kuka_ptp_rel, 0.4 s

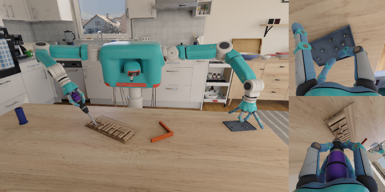R joints 72 83 -79 122 108 -46 -39, 403 -232 154, 9 53 -84, 9 84 54, 29, tips 0 -21 123, 21 0 122, 0 21 122, -21 0 122. L joints 23 98 -57 77 -71 58 106, 311 694 37, 0 0 -100, -56 83 0, 13, tips 0 13 111, 92 0 112, 0 -13 111, -96 0 109. Torso joints 409. Base. Camera 1140 234 535, -91 -12 -40, -13 99 -2

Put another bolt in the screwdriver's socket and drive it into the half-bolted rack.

R: PTP_REL {A1 -0.47, A2 -0.35, A3 -0.31, A4 -0.22, A5 -0.46, A6 0.43, A7 -0.10}
R: GRIP(13.7)
L: PTP_REL {A1 -0.46, A2 -3.88, A3 -0.45, A4 -3.00, A5 -1.70, A6 -1.25, A7 -17.32}
L: GRIP(12.6)
SET_torso({t1 4.3})
